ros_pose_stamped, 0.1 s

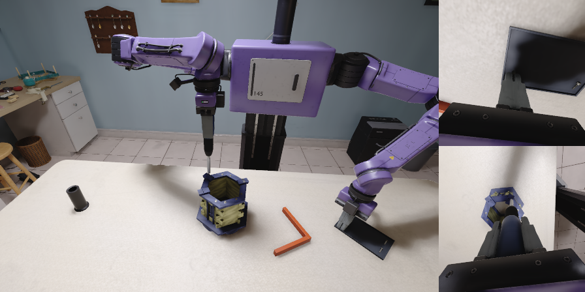R 364 -202 317, -1 2 -100, -100 -7 1, 34. L 397 255 17, 11 -10 -99, 68 73 0, 2. Base. Camera 889 -95 620, -82 -12 -56, -15 99 1
right_pose: {position: {x: 0.3642, y: -0.2017, z: 0.3175}, orientation: {x: -0.732, y: 0.681, z: 0.009, w: 0.004}}
right_gripper: {position: 0.0340}
left_pose: {position: {x: 0.3971, y: 0.2554, z: 0.0172}, orientation: {x: 0.364, y: 0.929, z: -0.027, w: 0.068}}
left_gripper: {position: 0.0019}
base: {forward: 0.0000, left: 0.0000, turn_left: 0.000}

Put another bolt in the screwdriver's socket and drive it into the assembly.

right_pose: {position: {x: 0.3643, y: -0.2017, z: 0.3173}, orientation: {x: -0.732, y: 0.681, z: 0.008, w: 0.003}}
right_gripper: {position: 0.0246}
left_pose: {position: {x: 0.3961, y: 0.2551, z: 0.0190}, orientation: {x: 0.364, y: 0.929, z: -0.027, w: 0.068}}
left_gripper: {position: 0.0030}
